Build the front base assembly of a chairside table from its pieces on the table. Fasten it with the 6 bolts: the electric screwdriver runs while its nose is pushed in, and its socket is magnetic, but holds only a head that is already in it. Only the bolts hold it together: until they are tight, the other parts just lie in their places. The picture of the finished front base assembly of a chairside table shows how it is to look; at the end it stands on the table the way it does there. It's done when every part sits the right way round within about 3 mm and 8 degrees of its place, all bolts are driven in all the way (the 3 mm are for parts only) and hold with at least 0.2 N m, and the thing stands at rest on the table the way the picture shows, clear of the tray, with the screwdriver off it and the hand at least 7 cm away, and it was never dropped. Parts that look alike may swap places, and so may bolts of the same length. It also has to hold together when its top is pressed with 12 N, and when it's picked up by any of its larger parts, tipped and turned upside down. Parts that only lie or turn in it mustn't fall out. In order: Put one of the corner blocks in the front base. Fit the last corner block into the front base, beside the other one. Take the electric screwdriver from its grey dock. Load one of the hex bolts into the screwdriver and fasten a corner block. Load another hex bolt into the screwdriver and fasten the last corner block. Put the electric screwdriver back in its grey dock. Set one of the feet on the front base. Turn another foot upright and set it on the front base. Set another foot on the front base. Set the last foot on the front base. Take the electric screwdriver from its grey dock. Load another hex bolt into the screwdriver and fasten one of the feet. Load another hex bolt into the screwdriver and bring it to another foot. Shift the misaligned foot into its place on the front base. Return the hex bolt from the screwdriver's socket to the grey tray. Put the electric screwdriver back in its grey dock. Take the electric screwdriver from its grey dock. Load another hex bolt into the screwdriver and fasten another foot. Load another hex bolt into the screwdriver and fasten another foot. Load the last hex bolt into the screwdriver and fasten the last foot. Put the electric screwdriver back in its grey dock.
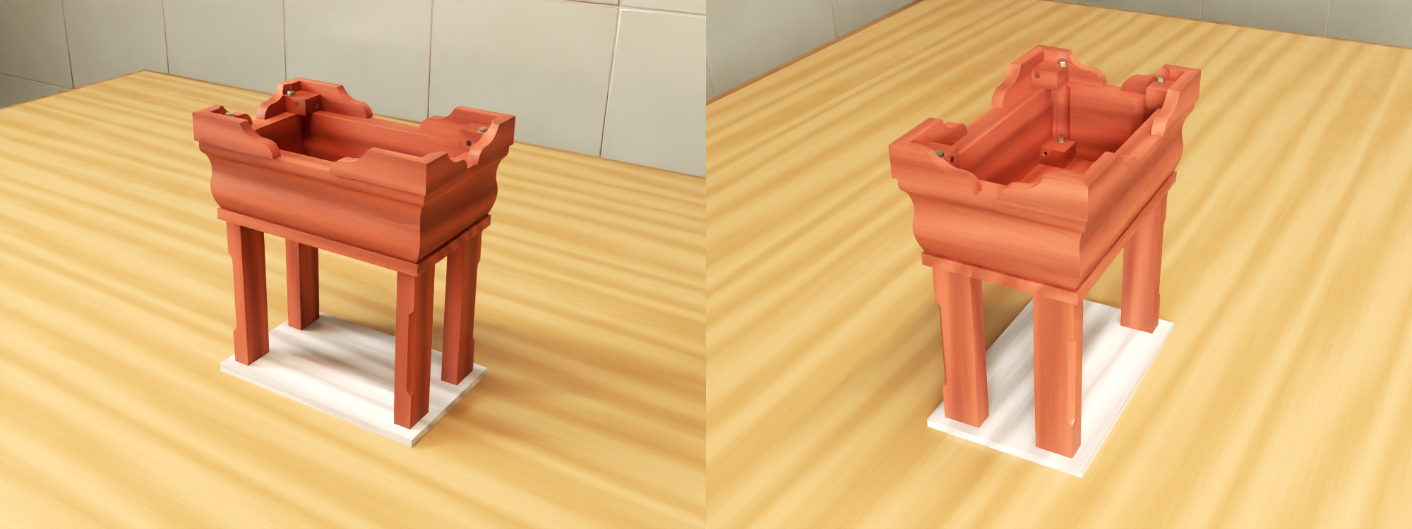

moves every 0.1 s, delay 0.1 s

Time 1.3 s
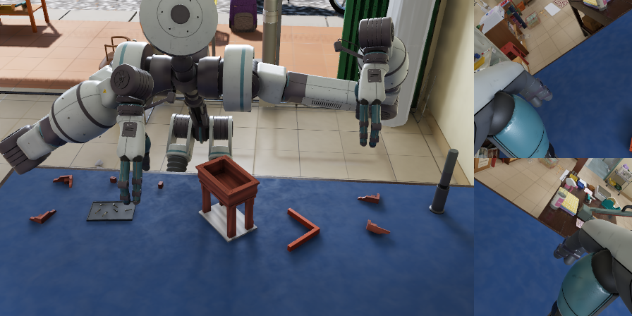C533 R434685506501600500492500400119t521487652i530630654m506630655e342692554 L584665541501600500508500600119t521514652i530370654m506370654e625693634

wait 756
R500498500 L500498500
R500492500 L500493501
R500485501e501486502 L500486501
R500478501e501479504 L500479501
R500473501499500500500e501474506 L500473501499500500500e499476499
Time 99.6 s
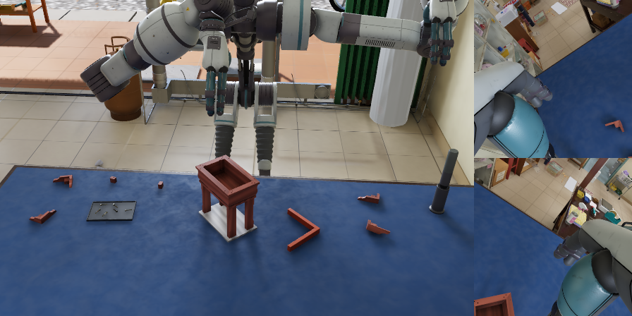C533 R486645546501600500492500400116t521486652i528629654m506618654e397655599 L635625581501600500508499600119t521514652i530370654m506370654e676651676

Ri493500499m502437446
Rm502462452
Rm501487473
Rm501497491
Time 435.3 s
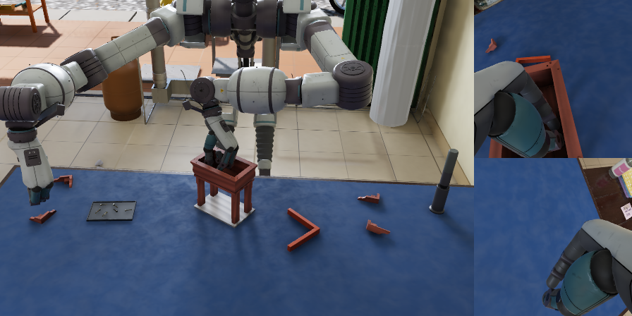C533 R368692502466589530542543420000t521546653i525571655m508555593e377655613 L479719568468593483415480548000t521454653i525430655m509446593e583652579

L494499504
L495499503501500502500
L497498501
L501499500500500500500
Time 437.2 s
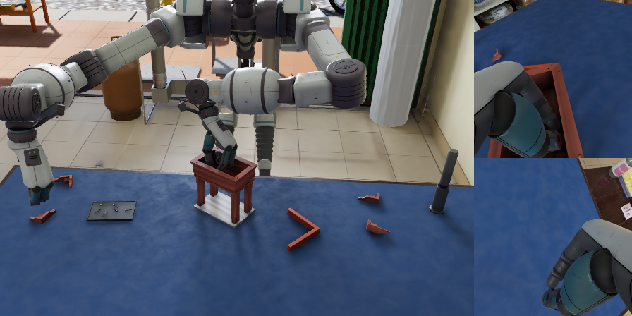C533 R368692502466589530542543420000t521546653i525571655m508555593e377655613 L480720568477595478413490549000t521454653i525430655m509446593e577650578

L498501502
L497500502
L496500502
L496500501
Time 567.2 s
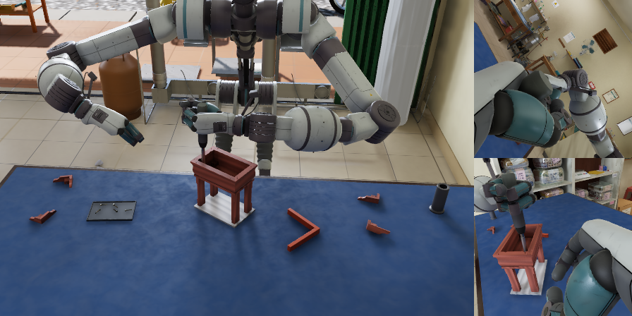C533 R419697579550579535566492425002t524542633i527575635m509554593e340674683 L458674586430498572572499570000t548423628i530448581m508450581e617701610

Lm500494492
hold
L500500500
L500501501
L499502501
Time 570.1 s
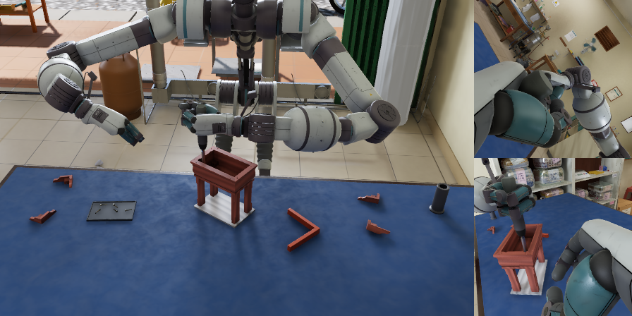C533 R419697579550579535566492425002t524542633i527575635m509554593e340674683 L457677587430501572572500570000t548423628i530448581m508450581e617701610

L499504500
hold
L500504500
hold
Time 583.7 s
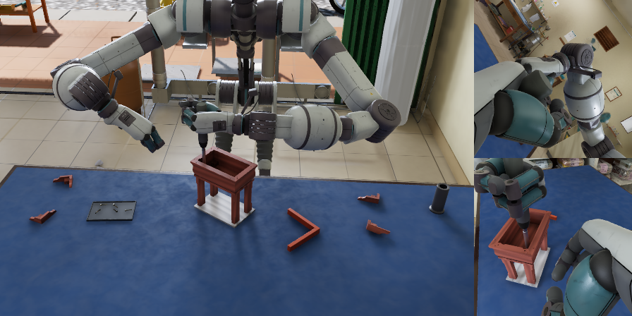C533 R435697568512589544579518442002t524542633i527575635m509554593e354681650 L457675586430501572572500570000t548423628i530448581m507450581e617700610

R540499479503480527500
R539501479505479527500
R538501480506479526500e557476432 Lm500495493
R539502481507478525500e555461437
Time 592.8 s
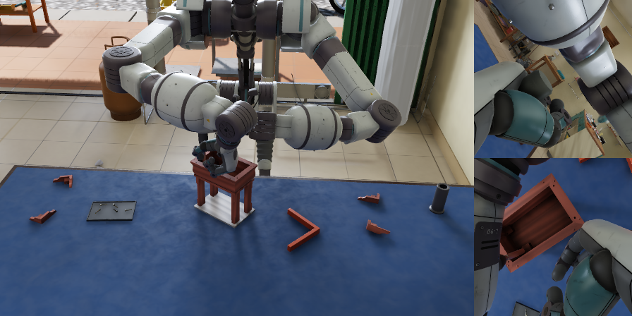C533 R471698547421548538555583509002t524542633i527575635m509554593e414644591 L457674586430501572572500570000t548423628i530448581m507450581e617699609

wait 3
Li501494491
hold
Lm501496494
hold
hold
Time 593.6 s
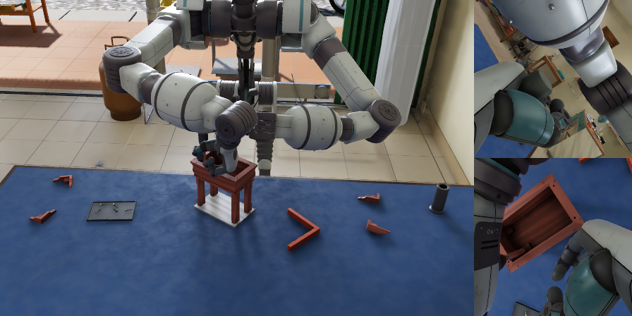C533 R471698547421548538555583509002t524542633i527575635m509554593e414644591 L457674586430501572572500570000t548423628i530448581m508450581e617699609

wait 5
Lm500496493
hold
Li501494491
hold
hold
L502499500500500501500m499495494
L504499499500500502500
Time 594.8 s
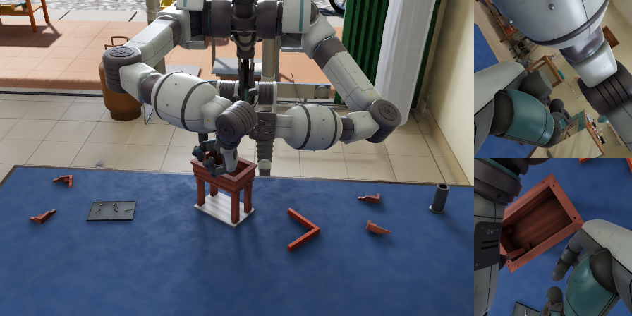C533 R471698547421549538555583509002t524542633i527575635m509554593e414644591 L458674586430501572572500570000t548423628i530448581m508450581e617700610

L505498498501500502500
L505497496501500502500
L506497495502500503500
L507497494503500504500
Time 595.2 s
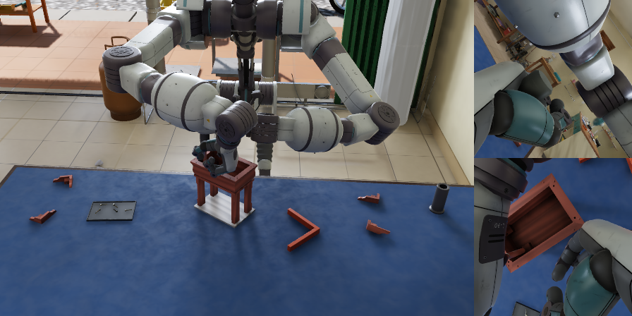C533 R471698547421549538555583509002t524542633i527575635m509554593e414644591 L460673585430496571572501570000t548423628i530448581m507450581e617704612

L508497494503500504500m500496493
L508497494503500505500
L508497494504500505500
L508497495504500505500
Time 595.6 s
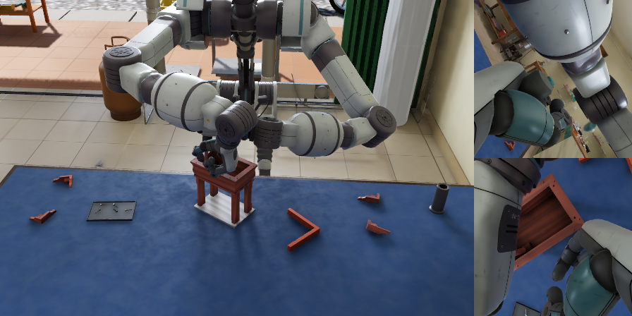C533 R471698547421549538555583509002t524542633i527575635m509554593e414644591 L463672582431487571571502570000t548423628i530448581m507450580e616710616

L507497495503500504500
L507498495502500504500m501495494e498506505
L506499495502500503500
L505499496502500502500
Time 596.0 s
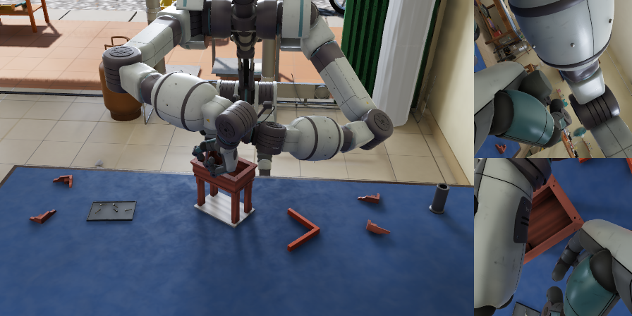C533 R471698547421549538555583509002t524542633i527575635m509554593e414644591 L466671580431480570571503570000t548423628i530448581m508450581e615713619

L503499498501501501500
L501499499500501501500
hold
Lm500496493
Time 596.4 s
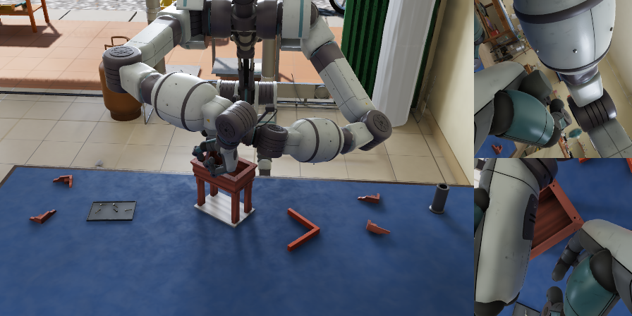C533 R471698547421549538555583509002t524542633i527575635m509554593e414644591 L467671579432478570571504570000t548423628i530448581m508450581e614715620

hold
Li501493492
Lm499495493
hold
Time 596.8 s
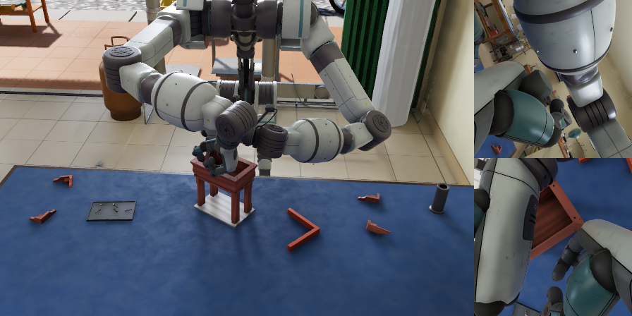C533 R471698547421548538555583509002t524542633i527575635m509554593e414644591 L467671579432478570571504570000t548423628i530448581m508450581e614715620

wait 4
Li501494491
Lm500495494
hold
hold
hold
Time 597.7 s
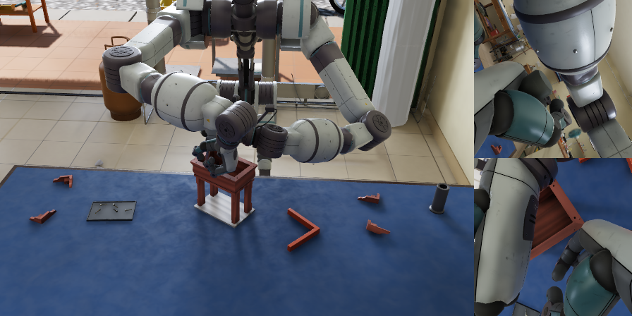C533 R471698547421548538555583509002t524542633i527575635m509554593e414644591 L467671579432478570571504570000t548423627i530448581m507450581e614715620

hold
Lm501496493
Li500494491
hold
hold
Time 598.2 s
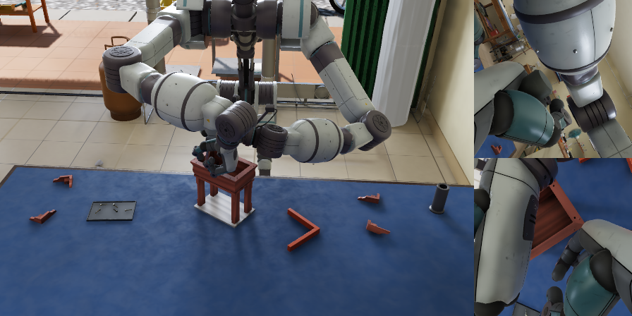C533 R471698547421548538555583509002t524542633i527575635m509554593e414644591 L467671579432478570571504570000t548423627i530448581m508450581e614715620

hold
Lm500496493
Li501494491
hold
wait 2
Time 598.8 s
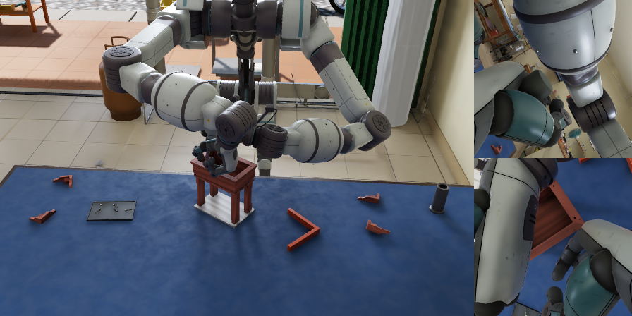C533 R471698547421548538555583509002t524542633i527575635m509554593e414644591 L467671579432478570571504570000t548423627i530448581m508450581e614715620

hold
Lm500495494
hold
hold
Lm499496493
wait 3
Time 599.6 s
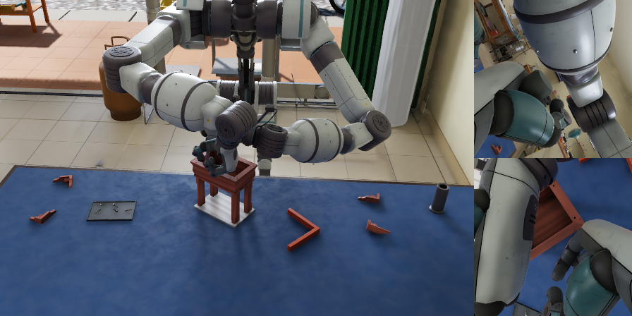C533 R471698547421548538555583509002t524542633i527575635m509554593e414644591 L467670579432478570571504570000t548423627i530448581m507450581e614715620

hold
hold
Lm500496494
hold
hold
hold
Lm501495494
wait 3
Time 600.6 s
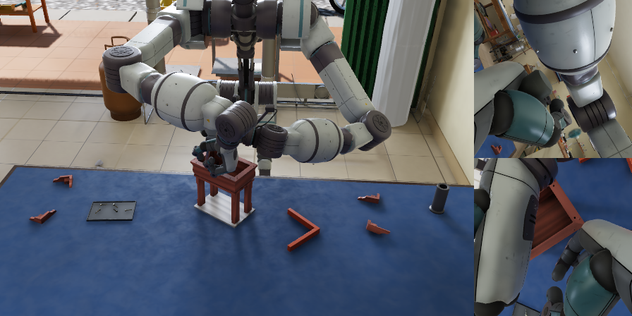C533 R471698547421548538555583509002t524542633i527575635m509554593e414644591 L467671579432478570571504570000t548423627i530448581m508450581e614715620

Lm500496493
hold
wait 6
Lm499496493
hold
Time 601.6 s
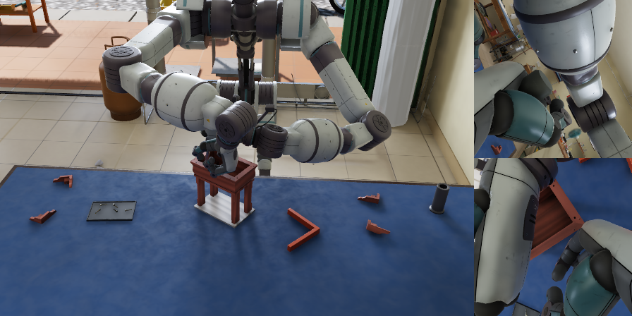C533 R471698547421548538555583509002t524542633i527575635m509554593e414644591 L467671579432478570571504570000t548423627i530448581m508450581e614715620

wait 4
Lm500495494
hold
hold
hold
Lm501496493
hold
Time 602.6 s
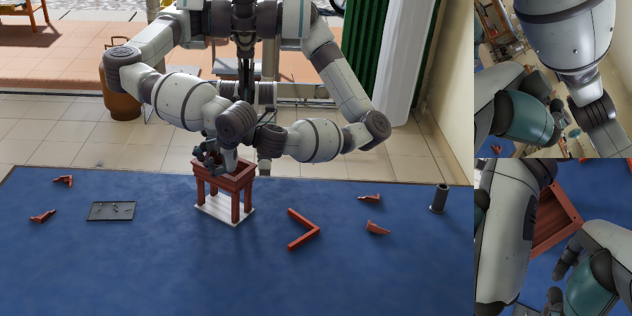C533 R471698547421548538555583509002t524542633i527575635m509554593e414644591 L467671579432478570571504570000t548423627i530448581m507450581e614715620

hold
R502493496500502502500e507490498
R506484491500506505500e517477495
R510475486501510508500e529461492
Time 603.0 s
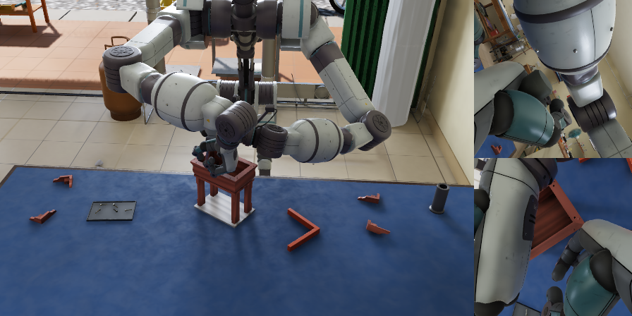C533 R471696546421547540554584508002t524542633i527575635m509554593e417640590 L466670579432478570571504570000t548423627i530448581m508450581e614714620

R512473484501514512500e540454492
R511471483500515513500e544453495 Lm500496494
R509471485500513511500e542457498 Le502497500
R506478489500509508500e535467500 L500500501
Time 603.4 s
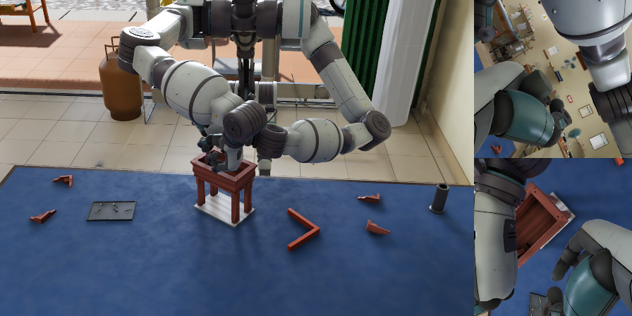C533 R476684540424534555540591500002t524542633i527575635m509554593e434622588 L467670579433478570572504570000t548423627i530448581m508450581e614714620

R504485492499506506500e528478500
R503485493499504504500 Lm499496494e502498498
Re508493500
hold
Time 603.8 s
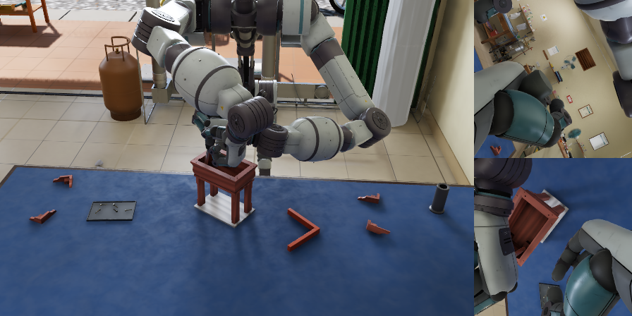C533 R477677537427528562533594496002t524542633i527575635m509554593e441617588 L467670580432478570571504570000t548423627i530448581m507450581e614715621

R500495498499499500500 Li501494490
hold
hold
hold
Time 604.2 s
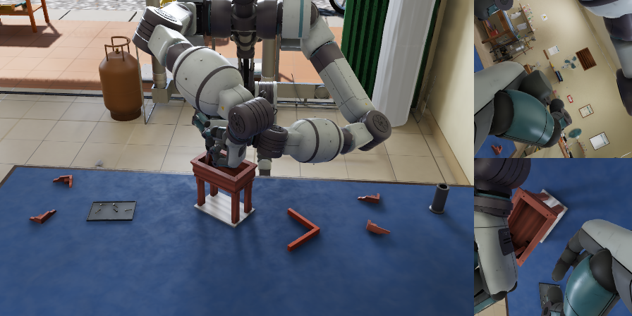C533 R477678537426528561533594497002t524542633i527575635m509554593e442615588 L467671579432478570572504570000t548423628i530448580m507450581e614715620

Lm500495494
Li501494491
hold
hold
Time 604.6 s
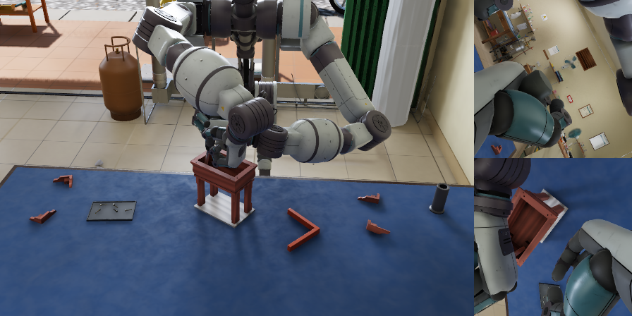C533 R477678537426528561533594497002t524542633i527575635m509554593e442615588 L467671579432478570571504570000t548423628i530448581m507450581e614715620

Lm501496493
hold
hold
hold
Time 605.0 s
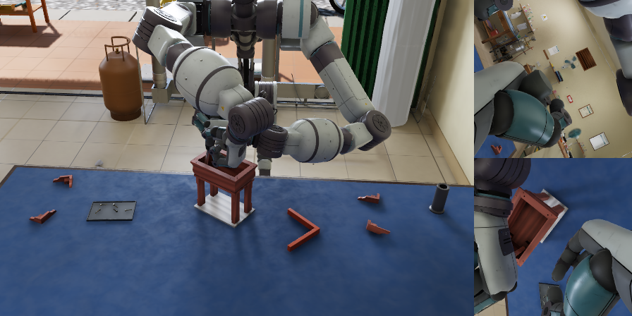C533 R477678537426528561533594497002t524542633i527575635m509554593e442615588 L467670579432478570571504570000t548423628i530448580m508450580e614715620

hold
hold
Lm500495494
hold
hold
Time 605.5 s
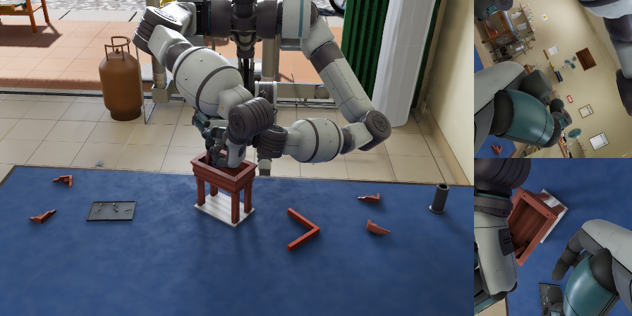C533 R477678537426528561533594497002t524542633i527575635m509554593e442615588 L467670579432478570571504570000t548423628i530448580m508450581e614715620

Lm499496494
hold
hold
hold
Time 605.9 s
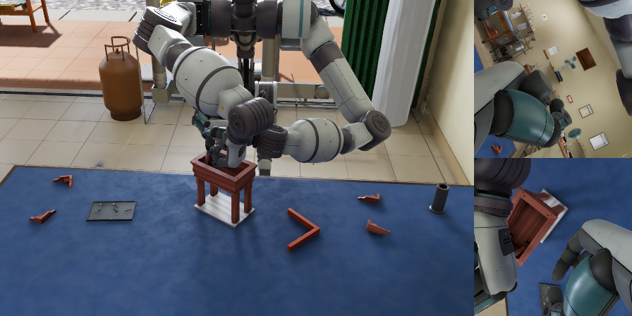C533 R477678537426528561533594497002t524542633i527575635m509554593e442615588 L467670579432478570571504570000t548423628i530448580m507450581e614715620

hold
hold
hold
Lm500496493
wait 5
Lm501495494
hold
hold
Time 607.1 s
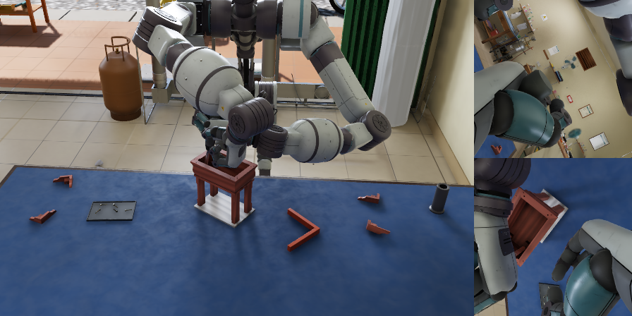C533 R477678537426528561533594497002t524542633i527575635m509554593e442615588 L467671579432478570571504570000t548423628i530448580m508450581e614715620

hold
hold
Lm500496494
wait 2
Lm499496493
hold
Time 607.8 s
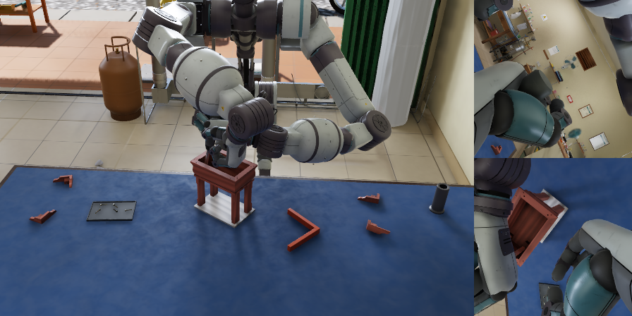C533 R477678537426528561533594497002t524542633i527575635m509554593e442615588 L467670579432478570571504570000t548423628i530448580m508450581e614715620

hold
hold
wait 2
Li500493492m500495494
hold
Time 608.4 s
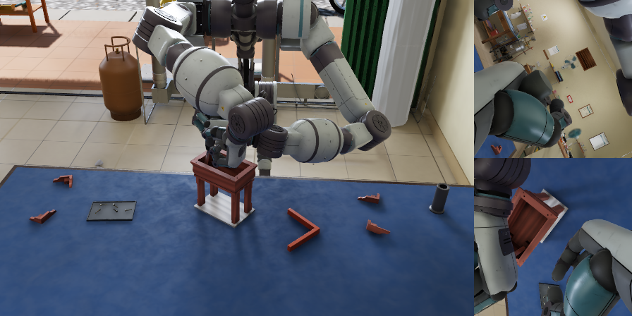C533 R477678537426528561533594497002t524542633i527575635m509554593e442615588 L467670579432478570571504570000t548423628i530448580m507450580e614715620

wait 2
Li501494491
hold
Lm501496493
hold
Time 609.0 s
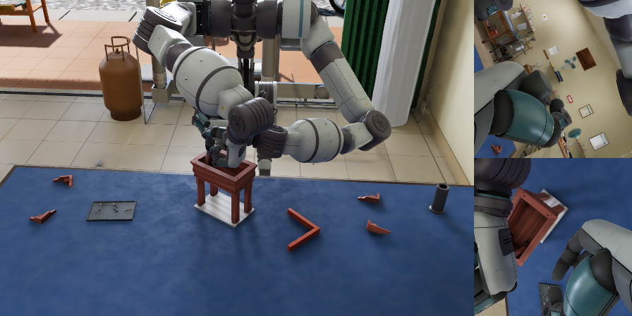C533 R477678537426528561533594497002t524542633i527575635m509554593e442615588 L467670579432478570571504570000t547423627i530448581m507450581e614715620

Li501494491
hold
hold
hold
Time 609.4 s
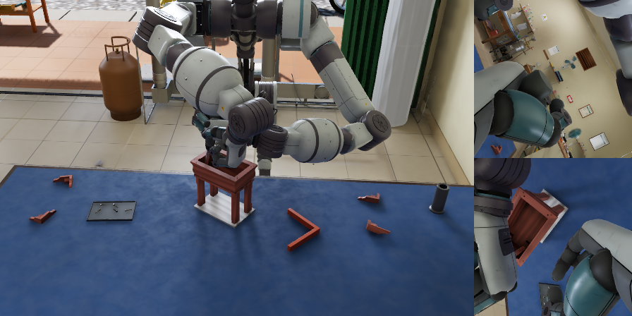C533 R477678537426528561533594497002t524542633i527575635m509554593e442615588 L467671579432478570571504570000t547423627i530448581m508450581e614715620

hold
Lm500496494
hold
L499500501499500499500
L496500504498500497500
L493501506497500495500i501494491
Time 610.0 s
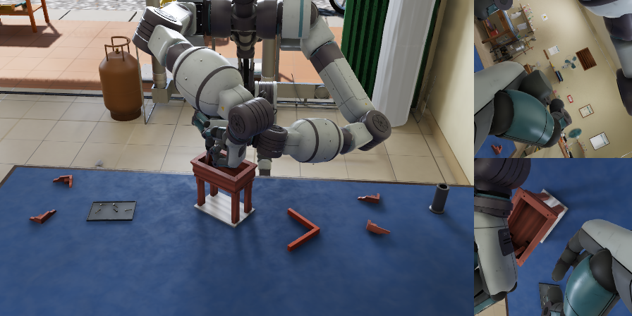C533 R477678537426528561533594497002t524542633i527575635m509554593e442615588 L466671580432479571572503570000t547423627i530448581m508450581e615714620

L491501507496500494500
L491502507495500494500
L491501507495500494500m499496494
L491503506495499495500
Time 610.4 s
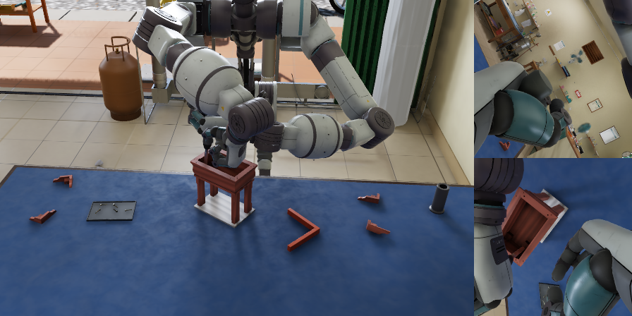C533 R477678537426528561533594497002t524542633i527575635m509554593e442615588 L462672583431488572572502569000t548423627i530448581m508450581e616709616

L492502506496499495500
L493503506496500495500
L496501504497500496500m500496494
L498502502
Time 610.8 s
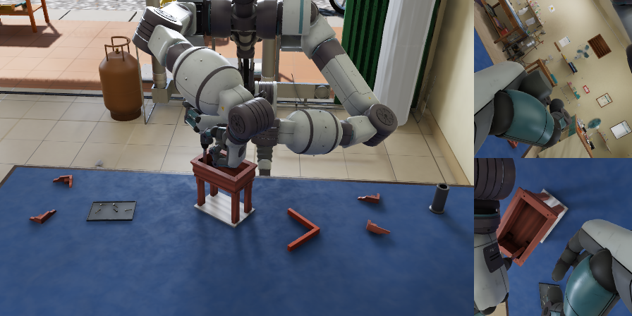C533 R477678537426528561533594497002t524542633i527575635m509554593e442615588 L460674585430495572572501570000t548423627i530448581m507450581e616705613

L499502501
L499502501499500499500
L499502501
L500501500
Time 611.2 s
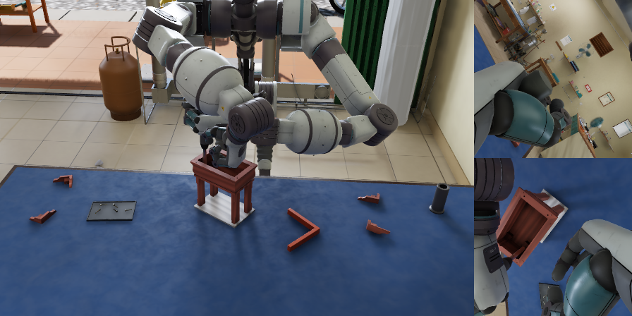C533 R477678537426528561533594497002t524542633i527575635m509554593e442615588 L459674585430495571571501570000t548423627i530448581m507450581e616705613

L504500497501500501500
L508498494502500504500m501496494
L510497493503500505500e499512509
L509497493504500505500
